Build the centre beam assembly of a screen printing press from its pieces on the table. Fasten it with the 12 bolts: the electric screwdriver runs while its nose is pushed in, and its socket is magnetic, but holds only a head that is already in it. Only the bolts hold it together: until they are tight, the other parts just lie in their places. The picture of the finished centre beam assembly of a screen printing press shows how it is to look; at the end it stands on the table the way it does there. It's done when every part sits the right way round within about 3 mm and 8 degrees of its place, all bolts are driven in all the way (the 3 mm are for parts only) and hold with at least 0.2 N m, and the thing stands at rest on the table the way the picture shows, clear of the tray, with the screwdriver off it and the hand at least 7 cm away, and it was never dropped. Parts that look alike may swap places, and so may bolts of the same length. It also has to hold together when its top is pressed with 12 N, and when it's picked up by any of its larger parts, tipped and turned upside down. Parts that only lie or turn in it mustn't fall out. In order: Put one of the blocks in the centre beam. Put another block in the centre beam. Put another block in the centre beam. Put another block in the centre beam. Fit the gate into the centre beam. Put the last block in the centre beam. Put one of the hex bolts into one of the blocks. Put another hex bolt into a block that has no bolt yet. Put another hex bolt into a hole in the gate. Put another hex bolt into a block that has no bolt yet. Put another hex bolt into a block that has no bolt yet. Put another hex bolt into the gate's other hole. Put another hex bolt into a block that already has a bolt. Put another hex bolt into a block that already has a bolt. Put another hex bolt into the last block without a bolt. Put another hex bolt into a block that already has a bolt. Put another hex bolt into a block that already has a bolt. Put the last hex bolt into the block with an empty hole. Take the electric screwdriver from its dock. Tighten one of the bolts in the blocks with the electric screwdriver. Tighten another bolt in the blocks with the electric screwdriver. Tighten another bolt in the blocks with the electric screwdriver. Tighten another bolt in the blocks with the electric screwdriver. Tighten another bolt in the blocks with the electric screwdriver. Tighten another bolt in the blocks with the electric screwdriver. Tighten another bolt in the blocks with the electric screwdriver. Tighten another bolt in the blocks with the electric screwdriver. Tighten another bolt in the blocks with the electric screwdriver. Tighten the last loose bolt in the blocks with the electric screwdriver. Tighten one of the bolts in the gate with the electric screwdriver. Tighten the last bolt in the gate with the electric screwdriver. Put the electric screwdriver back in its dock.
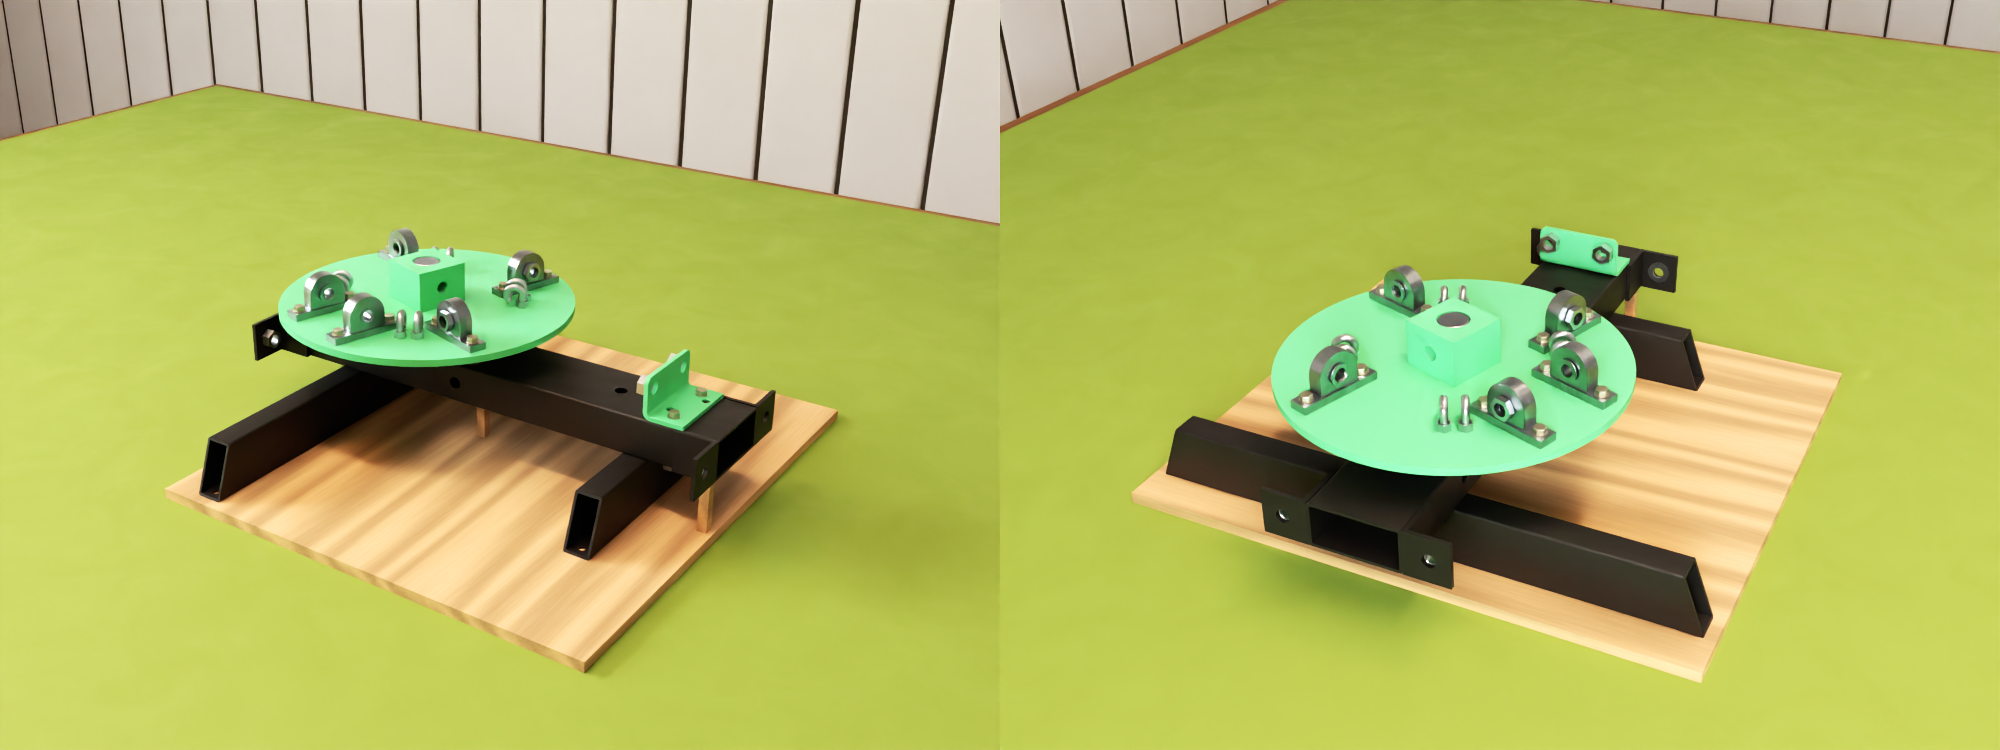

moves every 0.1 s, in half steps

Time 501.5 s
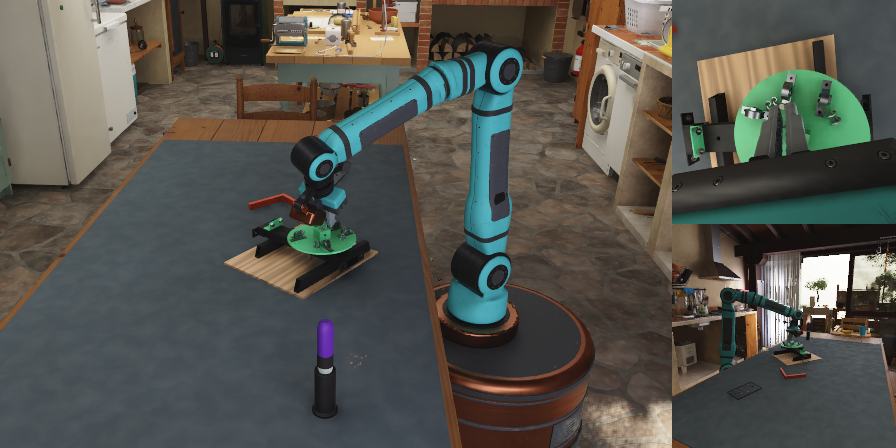C526 R498686641515589543585511448006

hold
R501504502
hold
hold
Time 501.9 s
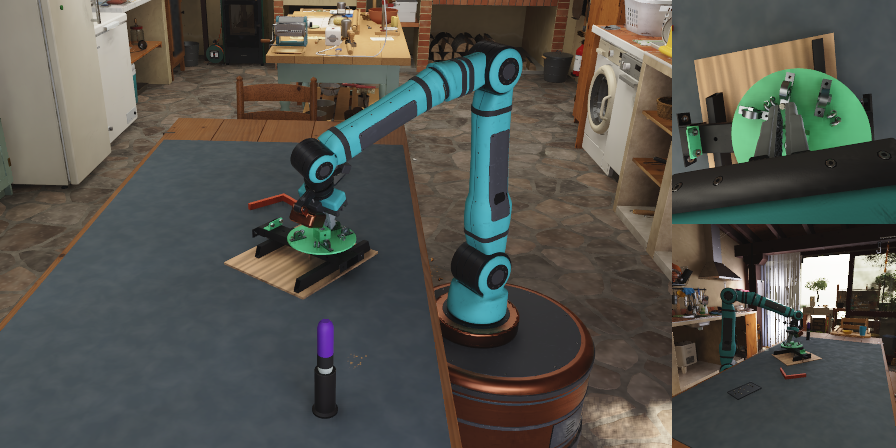C526 R498688641515589543585510448006

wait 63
R502502503
R504504502
R504506502
R504504502
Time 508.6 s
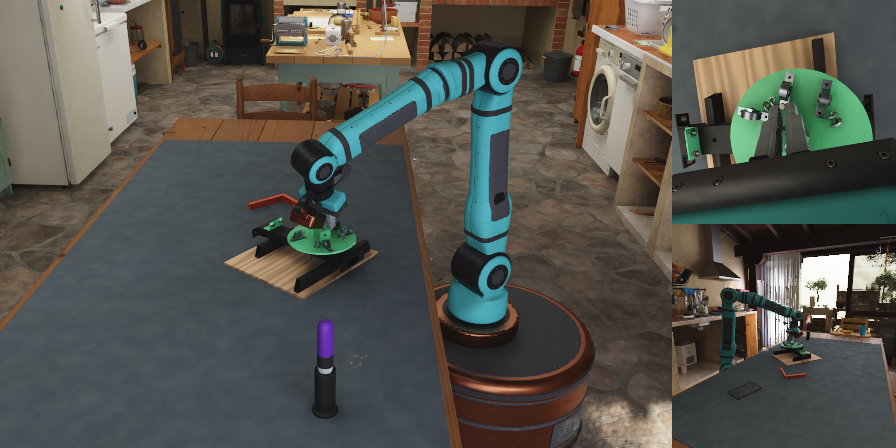C526 R498688641515589543585510448006

R502504503
R501502502
hold
R501500502
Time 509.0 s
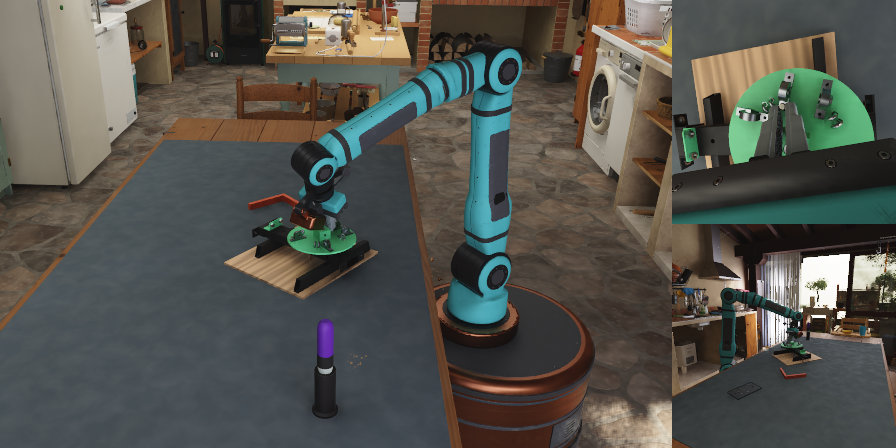C526 R498689641516589543585510448006

hold
R502500503
hold
R503500501
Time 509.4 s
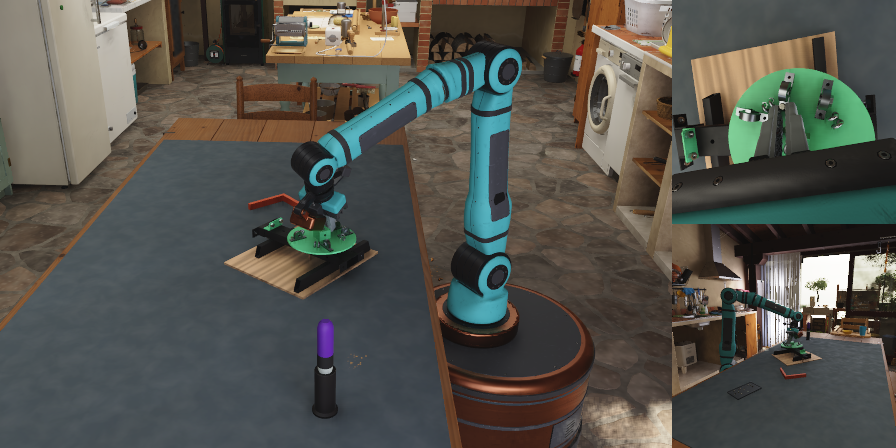C526 R498690641515589543585510448006

hold
hold
hold
hold
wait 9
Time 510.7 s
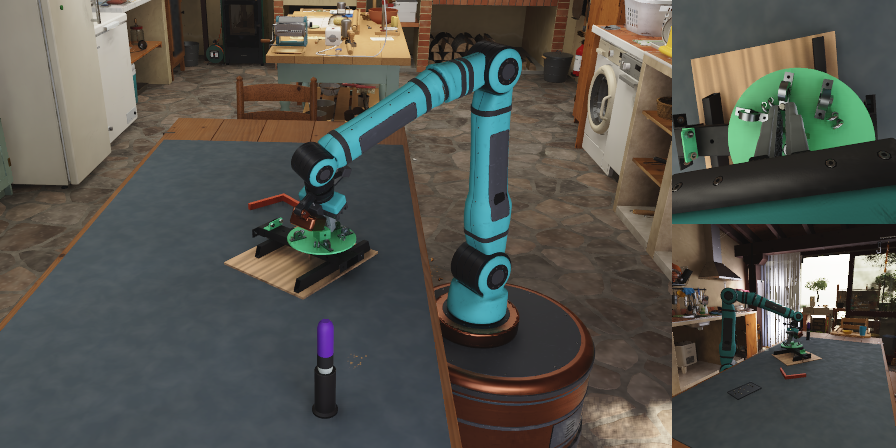C526 R498690641515589543585510448006

R501498502498502501515
R501498502498502501504
hold
R501498502500500500500
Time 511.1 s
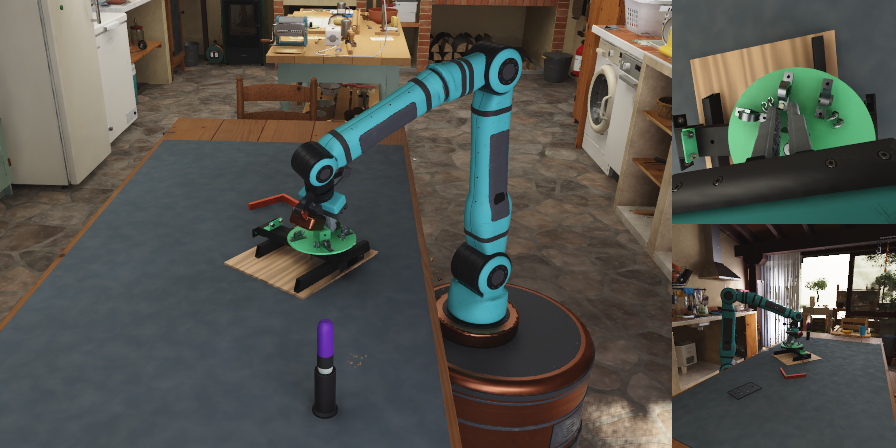C526 R498690641515589542584510447010

hold
hold
hold
hold
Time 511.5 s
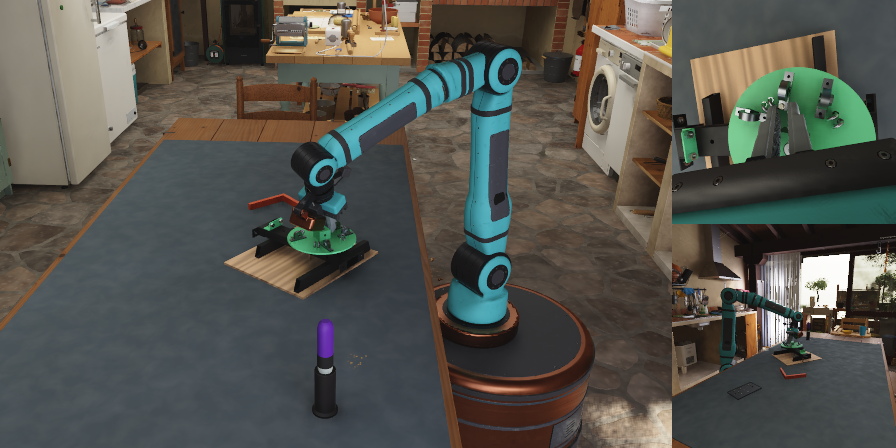C526 R498690641515589542585510448010

hold
hold
hold
hold
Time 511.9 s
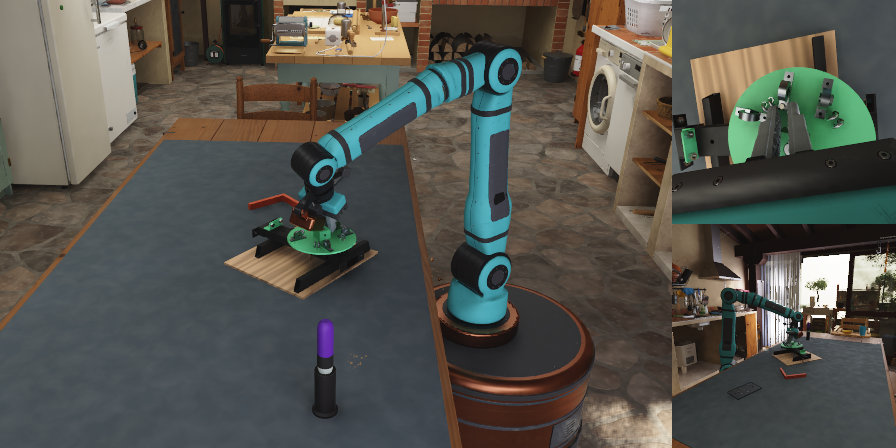C526 R498690641515589542585510448010

hold
hold
hold
hold
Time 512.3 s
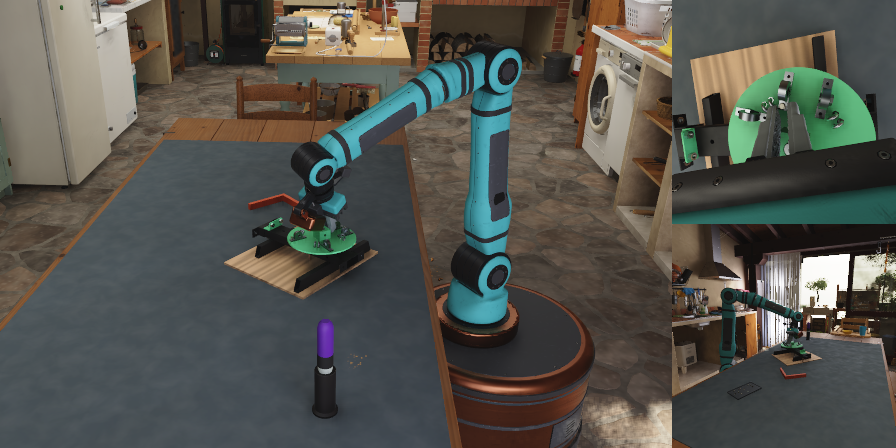C526 R498690641515589542585510448010

hold
hold
hold
hold
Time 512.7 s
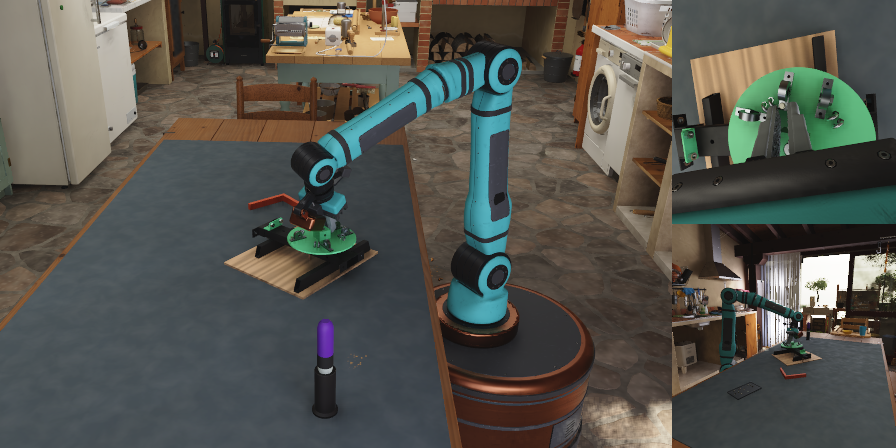C526 R498690641515589542585510448010

hold
hold
hold
hold
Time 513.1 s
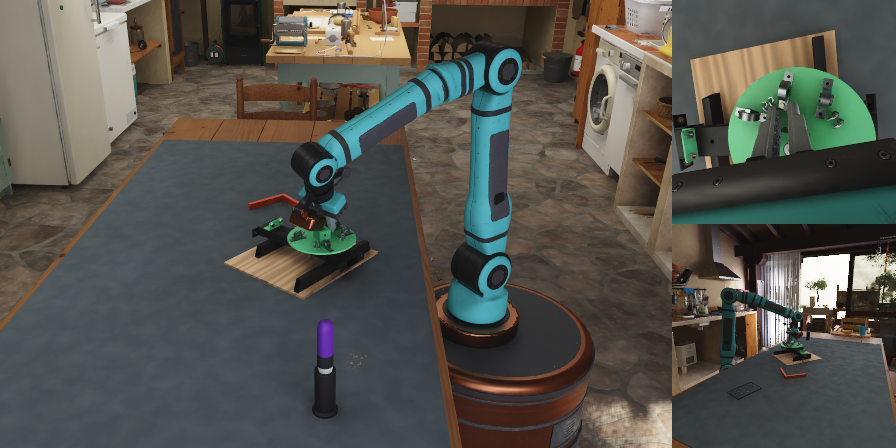C526 R498690641515589542585510448010

hold
hold
hold
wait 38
R504484502
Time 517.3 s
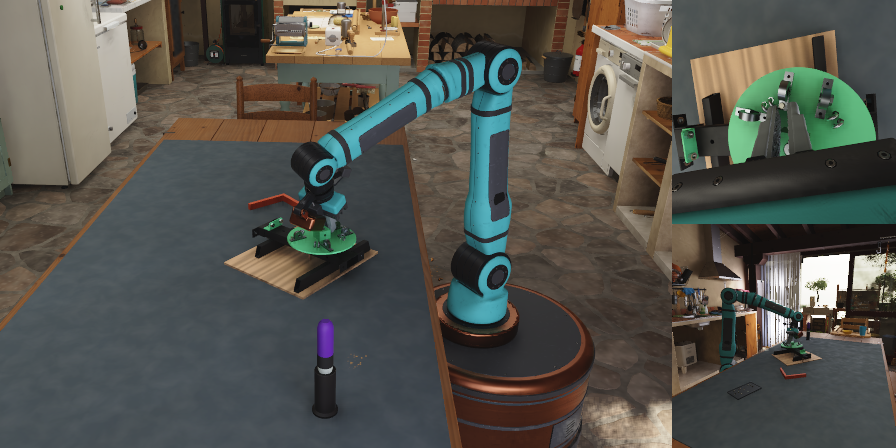C526 R498690641515589542585510448010

R502466503
R503460520495510503500
R502466541492526505505
R503478567486546511500
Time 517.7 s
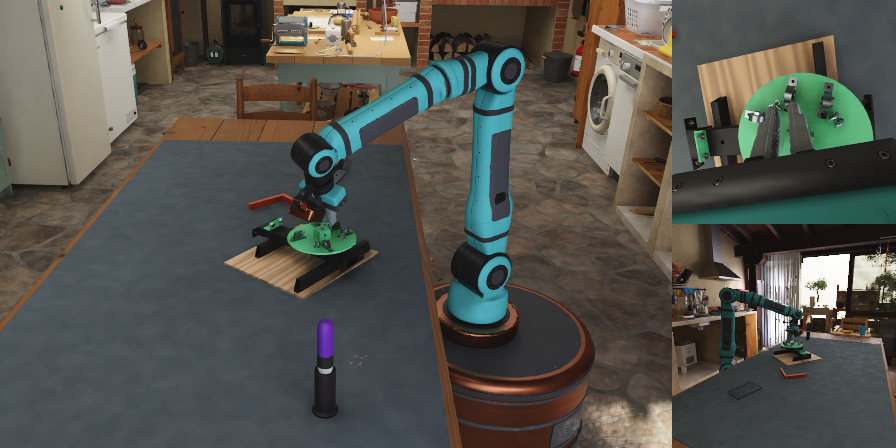C526 R498685643516590540582510443015

R504486585483560517500
R504492597481570521500
R503496603481574524505
R503498609483576527500
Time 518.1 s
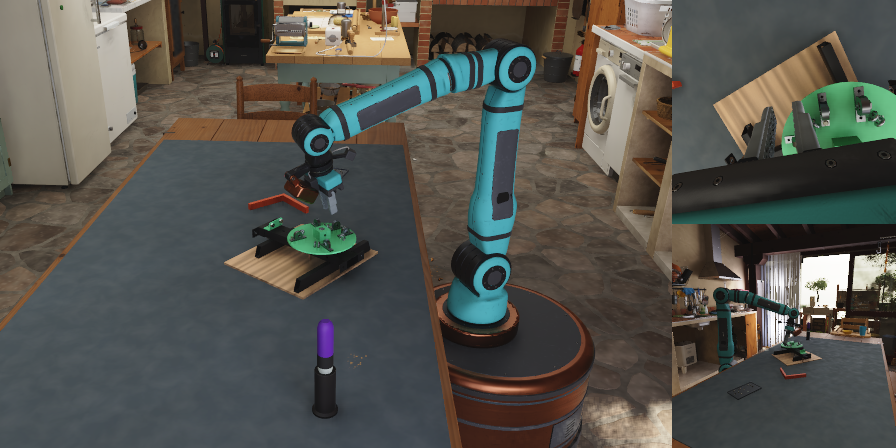C526 R498684656519595526559510420020

R503500612486576529504
R504502616489576530500
R503506620493576531500
R503506624496576532500
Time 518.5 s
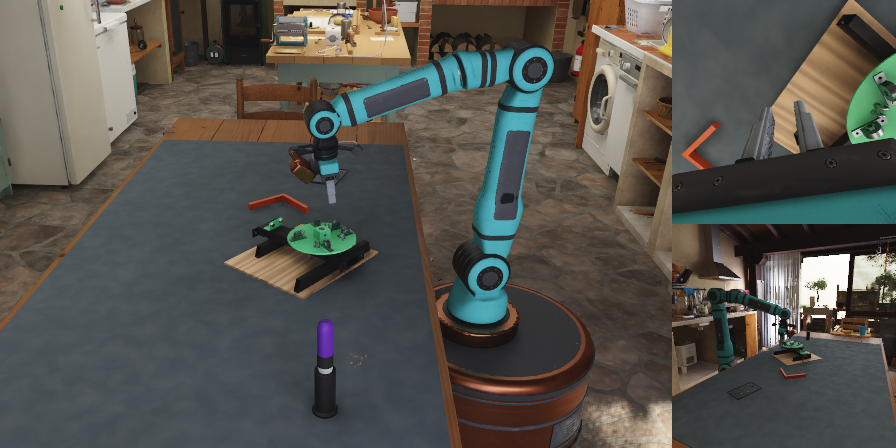C526 R498684676510599509513508401024

R503506625500576532500
R503506628504576532500
R501508631507576531505
R502510631511576532500
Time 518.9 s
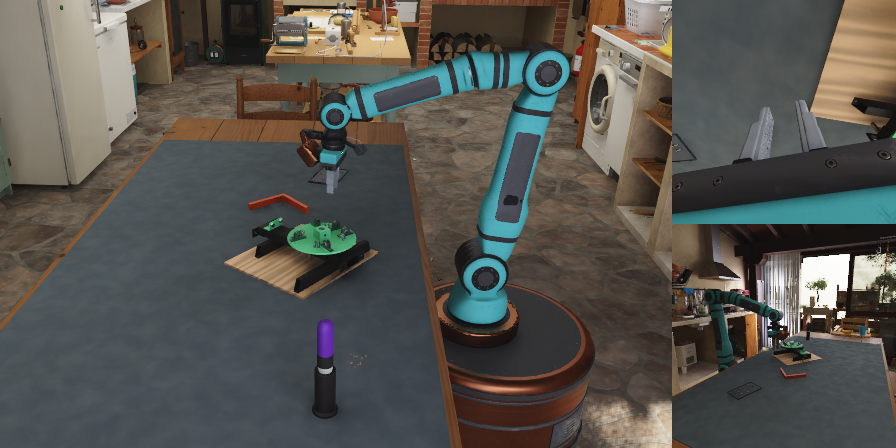C526 R498686697496600508468506405029

R502512630515576531497
R504512631518576529500
R503512632520576525500
R502512630524576524500
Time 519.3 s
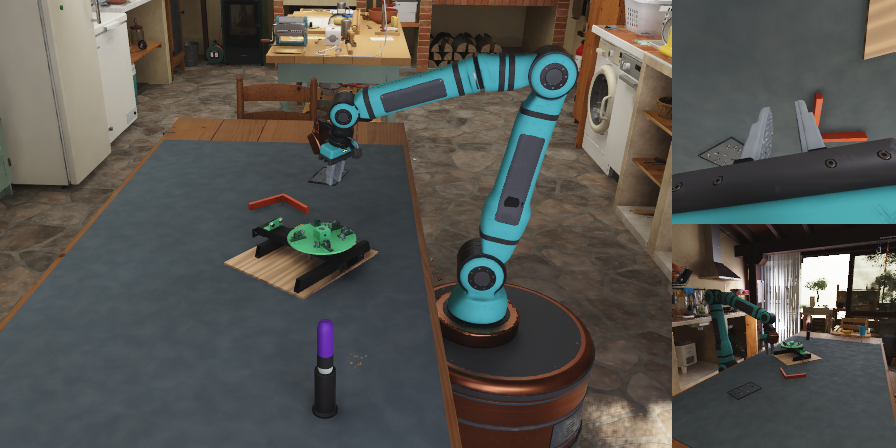C526 R498688719486597519431504428026

R503512629527576522500
R502514626529576518500
R502514625531578515500
R503516627532578512500
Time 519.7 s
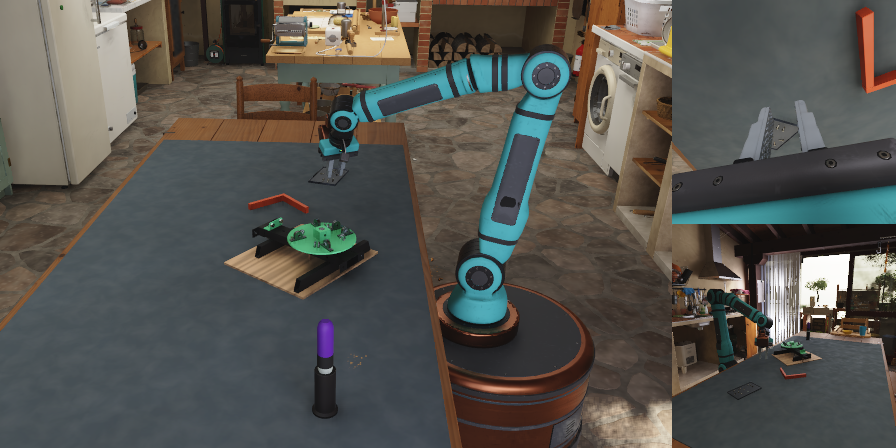C526 R499690739489592538406503465026

R502518627535576509500
R502520626536576505500
R504522624536576501500
R503524622534576497500
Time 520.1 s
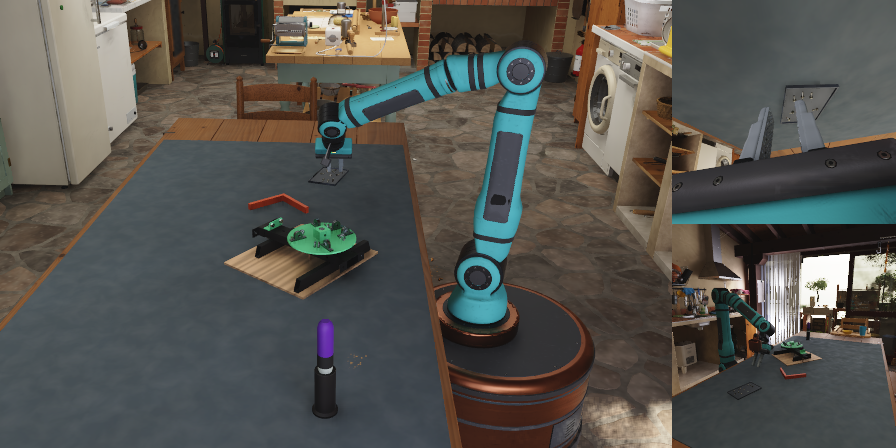C526 R499694760506584555400502508026

R504524618534576493500
R502524614535576489500
R500526609533576485500
R500528596530572483500
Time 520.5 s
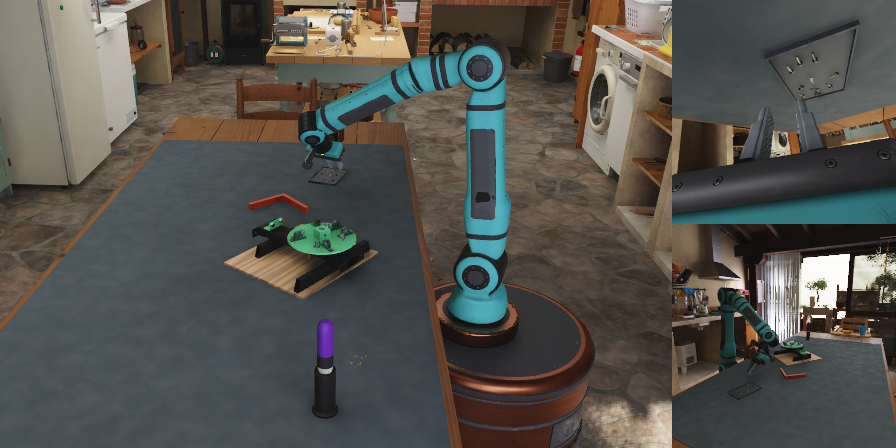C526 R500698779535573559413501549026

R500530585525564483500
R502532565519546486500
R505534546512528490500
R507526527
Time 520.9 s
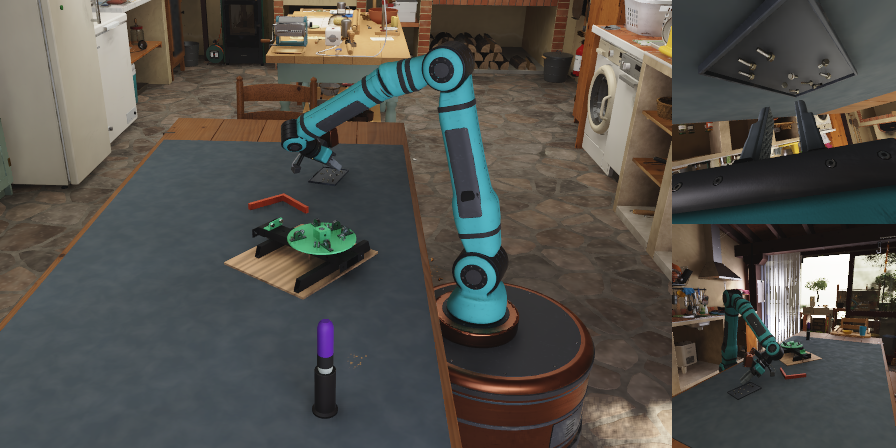C526 R500704791557563553432500573026

R505516513
hold
hold
hold
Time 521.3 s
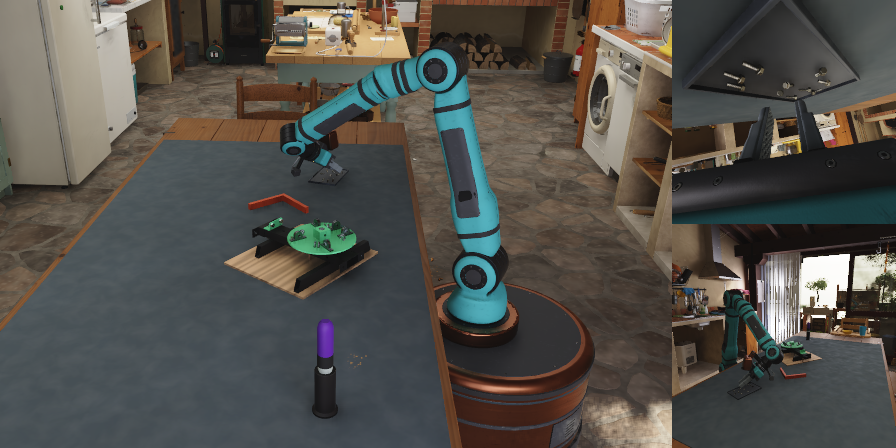C526 R501706793559561553433500574026

hold
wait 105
R501496499500500500487
R503500500
R506508500
